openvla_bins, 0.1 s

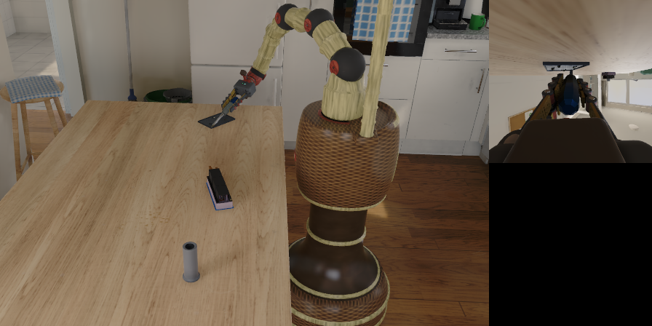R -73 -259 2274, -50 67 -54, 85 27 -45, 29. Base. Camera 944, 1 -87 -49

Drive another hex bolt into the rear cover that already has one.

127 128 127 128 128 128 28 128 128 128
